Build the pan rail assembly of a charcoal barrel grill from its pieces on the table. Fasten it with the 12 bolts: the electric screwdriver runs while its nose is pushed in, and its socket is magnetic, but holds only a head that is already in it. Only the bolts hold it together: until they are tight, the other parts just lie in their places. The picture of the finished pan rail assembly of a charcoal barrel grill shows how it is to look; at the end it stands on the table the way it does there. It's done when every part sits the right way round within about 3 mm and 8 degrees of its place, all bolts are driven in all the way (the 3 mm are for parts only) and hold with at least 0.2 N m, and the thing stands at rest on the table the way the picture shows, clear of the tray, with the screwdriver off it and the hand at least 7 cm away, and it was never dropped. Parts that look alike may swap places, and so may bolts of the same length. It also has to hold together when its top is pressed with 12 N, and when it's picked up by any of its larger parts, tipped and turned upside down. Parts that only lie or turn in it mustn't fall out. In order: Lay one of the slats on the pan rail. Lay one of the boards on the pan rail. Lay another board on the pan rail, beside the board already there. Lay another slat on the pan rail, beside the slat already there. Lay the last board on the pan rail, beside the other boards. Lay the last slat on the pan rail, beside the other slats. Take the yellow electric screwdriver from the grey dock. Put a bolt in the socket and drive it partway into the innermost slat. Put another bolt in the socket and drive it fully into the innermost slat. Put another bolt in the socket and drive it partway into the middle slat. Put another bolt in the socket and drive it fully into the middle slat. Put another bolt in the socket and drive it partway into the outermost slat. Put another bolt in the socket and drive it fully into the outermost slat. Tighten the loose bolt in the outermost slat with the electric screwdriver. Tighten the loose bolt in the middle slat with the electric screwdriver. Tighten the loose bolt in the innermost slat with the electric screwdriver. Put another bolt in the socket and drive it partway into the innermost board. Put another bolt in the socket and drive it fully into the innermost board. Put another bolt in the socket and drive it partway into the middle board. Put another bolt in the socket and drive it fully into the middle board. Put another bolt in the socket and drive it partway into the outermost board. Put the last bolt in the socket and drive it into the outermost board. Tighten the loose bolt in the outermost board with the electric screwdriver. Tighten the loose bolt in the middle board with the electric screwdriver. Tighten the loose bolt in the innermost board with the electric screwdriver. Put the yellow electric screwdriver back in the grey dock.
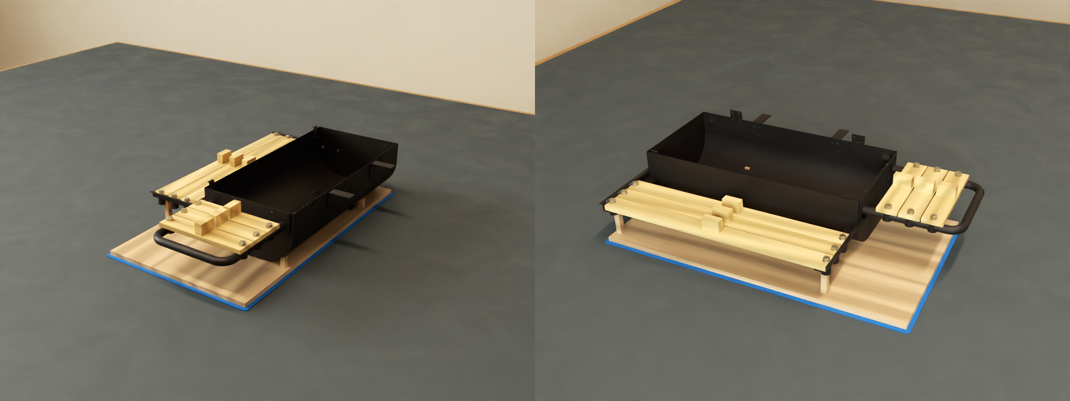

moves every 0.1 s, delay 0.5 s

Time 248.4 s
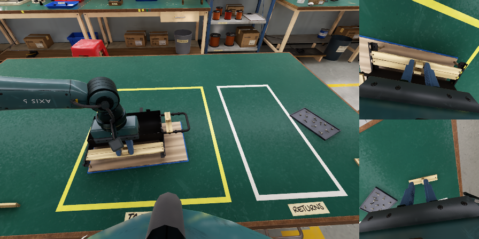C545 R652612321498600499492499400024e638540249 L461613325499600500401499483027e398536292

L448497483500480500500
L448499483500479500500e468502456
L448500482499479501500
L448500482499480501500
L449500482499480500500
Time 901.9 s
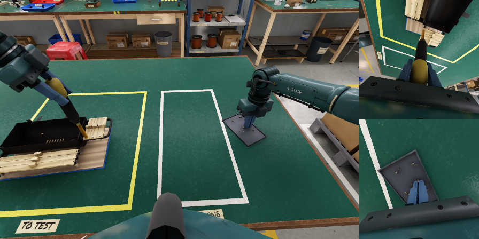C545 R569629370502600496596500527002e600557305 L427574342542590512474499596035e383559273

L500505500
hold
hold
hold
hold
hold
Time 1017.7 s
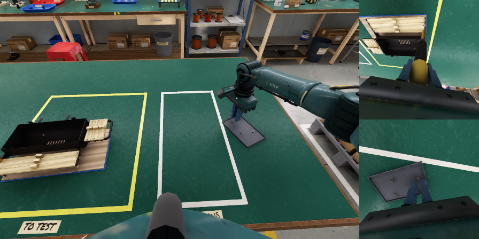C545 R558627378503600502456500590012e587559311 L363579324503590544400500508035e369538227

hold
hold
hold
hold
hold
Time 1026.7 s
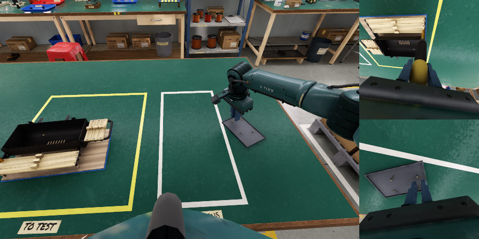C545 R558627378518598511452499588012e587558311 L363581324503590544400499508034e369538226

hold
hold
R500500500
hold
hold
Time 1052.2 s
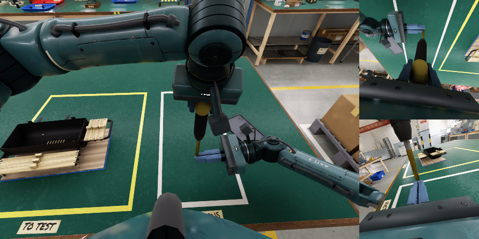C545 R514612322401515494494502600002e616586271 L515568325503590543400499509034e439530308

R502500500500500491500
R502499500500500493500
R502499500500500496500
hold
hold
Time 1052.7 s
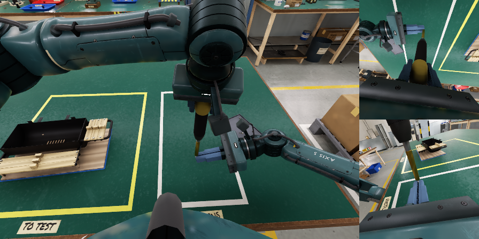C545 R515612322405530495495501600002e618581273 L515568325503590543400499509034e439530308

hold
hold
hold
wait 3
L500500500500503499500
L501500499500509499500
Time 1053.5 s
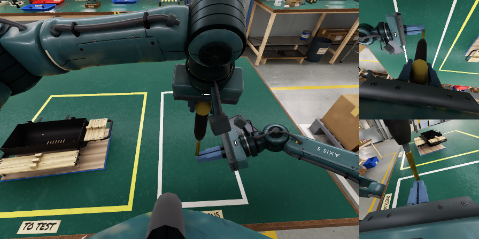C545 R516612322408538495495501600002e620576275 L515568325503590543400499509034e439530308

L501500499501514500500
L502500499500517500500
L502500500500518500500
L502499499500519500500
R500500500 L502499499500519499500
L502499498500519500500
L502499498500519500500
L502499498500519500500
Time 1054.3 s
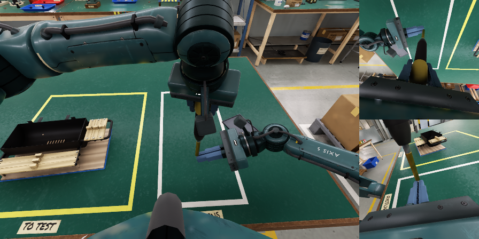C545 R515612322408538495495501600002e619577275 L515568325511590542403500526034e435532308

L501499498500519499500
L501499498500519500500
L501500498499519500500
L501499499499519500500
L501499498499519500500e495503499
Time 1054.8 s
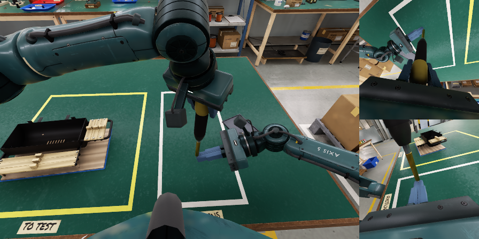C545 R515612322408538495495501600000e620577275 L516568324524590536418499557034e429535307

L502499498500519500500
L501500498500519500500
L501500498499519500500
L501499498500517500500
L501499498500514500500
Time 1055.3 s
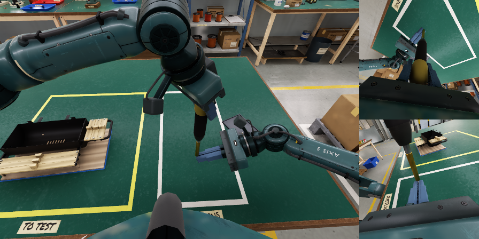C545 R515612322408538494495501600001e619577275 L516568324536590525442500582034e425538306

L500499498500509499500
L500499499500504499500
hold
hold
L500499500
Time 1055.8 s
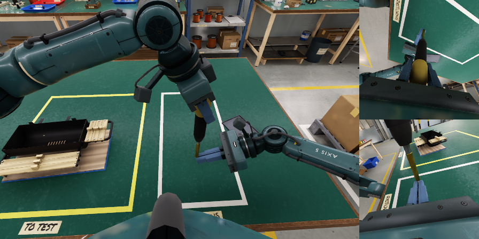C545 R515614322408538495495502600001e619577275 L517570324542590512472500596034e424542306

hold
hold
hold
hold
hold
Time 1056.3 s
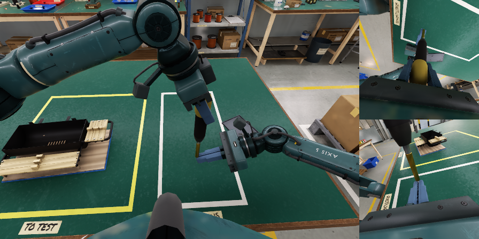C545 R515614322408538494495501600001e619577275 L517570323543590509481500598034e424543306

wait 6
R500500500500500499514
R500500500500500499507
hold
hold
hold
hold
R503501500 L500497500
R511501500 L500491500
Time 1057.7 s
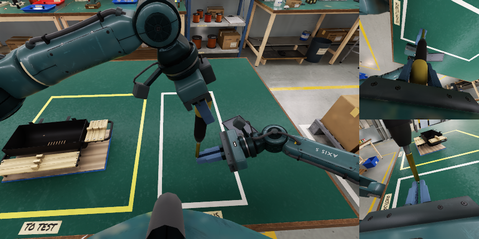C545 R515614322408539494495501600008e619577275 L517570323543590508480500598034e424543306

R518501503496503499500 L495487500500499501500
R520501507485508495500 L483488501500494501500
R519502512475514491500 L470493503500489501500
R517502515470518489500 L460497503499486502500
R516503516468520488500 L456499503499484502500
R515503515467521488500 L456499502499483502500
R515502515468522489500 L456499502499484502500
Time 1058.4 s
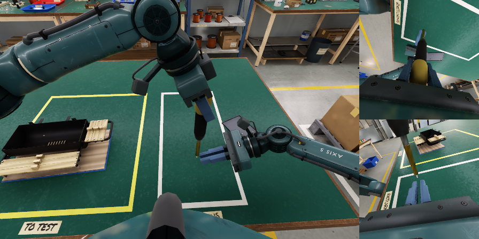C545 R519614323408539495496503600008e621576274 L517567323543590508480500598034e424542306

R515502516469524489500 L456499501499484502500
R515503516470525489500 L456499501499484502500e468496478
R514503516471526489500e498486512 L456499502499484502500
R514503515472527489500 L456498503500484501500e471497475
R514504515473528489500e498492510 L456500503500483501500
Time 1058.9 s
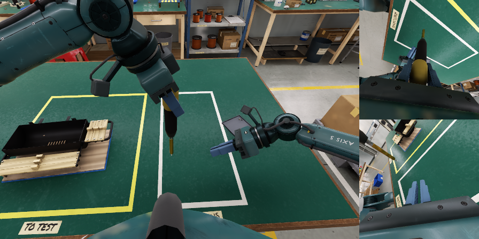C545 R528615331416555498530549582008e623567277 L497566324537591518456500590034e409541300

R514500516475530490500 L455496503501483501500e473495471
R514504514475531490500e497494510 L455500502500484501500
R515500516476532490500 L455497503501484500500e475496468
R515504515477532490500e495495511 L455501502500484500500
R515499517480533490500 L455497503502484499500e479497466
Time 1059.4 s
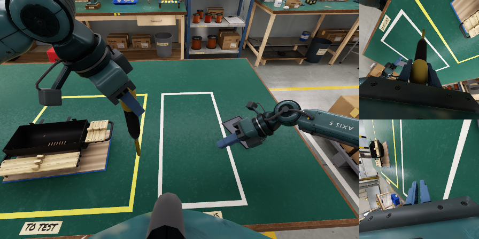C545 R536619339429570499568569525008e622561283 L474567324528593526432500574034e393542288

R516503515480534490500 L455500502502483499500
R516500516482536491500 L455498502502483499500
R516503515483536491500 L455500501501484500500
R516501515485536491500 L456499502502484500500
R515501515486537491500 L459499502502485499500
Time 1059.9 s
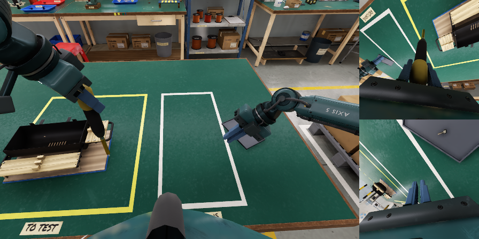C545 R544619347443582501574552457008e620555288 L451566325519592534414499550034e380541272

R515502514487538491500 L464502501501487499500
R516501515489537492500 L474508500501491500500
R515504513491533492500 L486514500501495500500
R512509510493525494500 L495518500500498500500
R507515506496516496500 L499518500
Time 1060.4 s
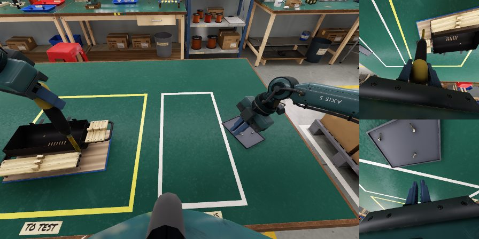C545 R552620355460592504536520409008e616551293 L428566326509591541403499523034e372541255

R504519502498508498500 L500515500
R501516500 L500509499
L500504499
R500502500
hold
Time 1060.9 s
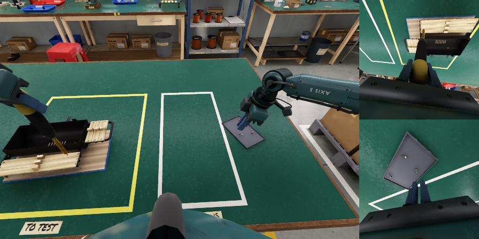C545 R559622361476597505479500402008e611549298 L416572326504590544400500508034e370541246

hold
hold
hold
hold
hold
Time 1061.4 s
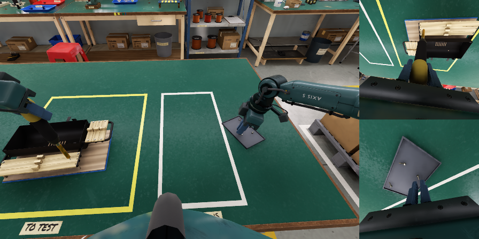C545 R560628362479598505472499404008e609552299 L416576326504590543400500508034e370542244

hold
hold
hold
hold
hold
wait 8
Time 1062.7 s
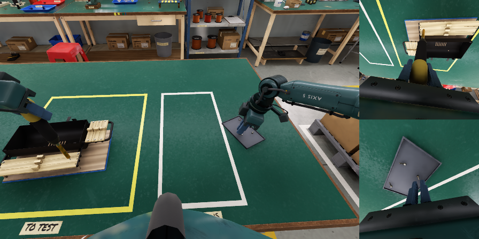C545 R560628362479598505472499404008e610552299 L416576326504590543400500508034e370542244

hold
hold
hold
hold
hold
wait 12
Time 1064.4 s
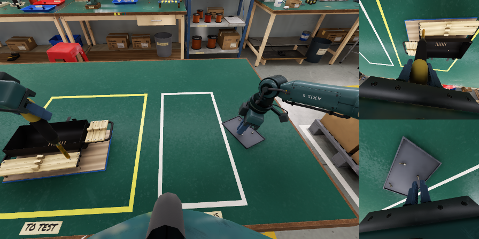C545 R560628362478598505472499404008e610552299 L416576326504590543400500508034e370542244

hold
hold
hold
hold
hold
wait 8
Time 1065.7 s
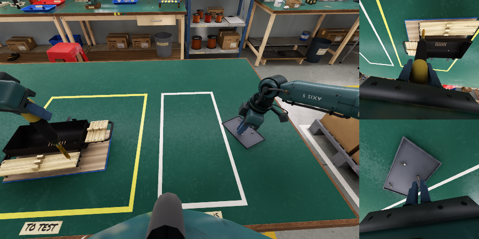C545 R560628362478598505472499404008e610552299 L416576326504590543400500508034e370542244

hold
hold
hold
hold
hold
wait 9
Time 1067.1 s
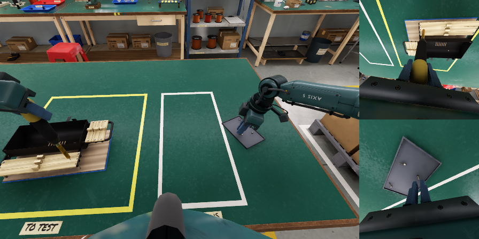C545 R560628362478598505472499404008e610552299 L416576326504590543400500508034e370542244

hold
hold
hold
hold
hold
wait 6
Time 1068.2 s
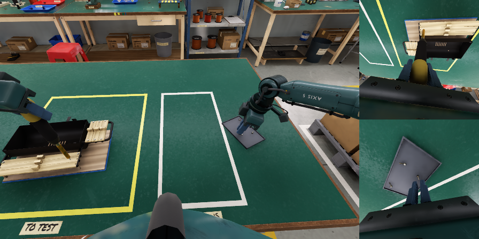C545 R560628362478598505472499404008e610552299 L416576326504590543400500508034e370542244

hold
hold
hold
hold
hold
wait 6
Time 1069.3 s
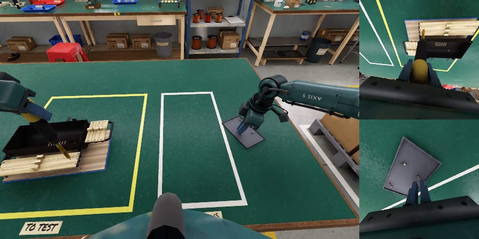C545 R560628362478598505472499404008e610552299 L416576326504590543400500508034e370542244

hold
hold
hold
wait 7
L502500501
L504500502
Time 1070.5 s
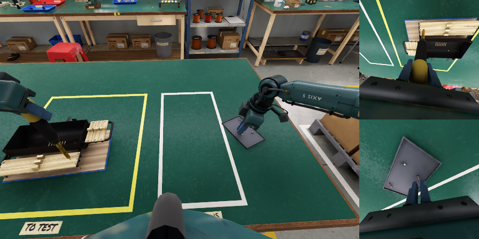C545 R560628362478598505472499404008e610552299 L416576326504590543400500508034e370542244

L506500503
L506500503
L505500503
L504501503
L504501502
L503501501
L502501500
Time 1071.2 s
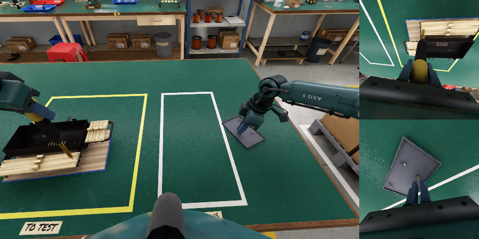C545 R560628362479598505472499404008e609552299 L418577327504590543400500509034e370543246

L501501500
L500501500
L500502499
L499502499
hold
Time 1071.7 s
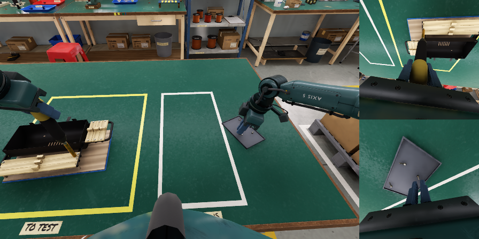C545 R560628362478598505472499404008e609552299 L420578328503590543400500508034e371543249

L500499500
hold
hold
hold
hold
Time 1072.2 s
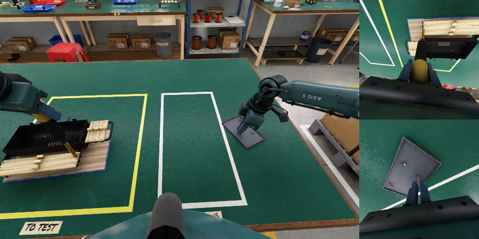C545 R560628362478598505472499404008e609552299 L420578328504590544400500508034e371543249

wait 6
L499498500
hold
L500499499
L500500499
L500501499
L500501500
L500501500
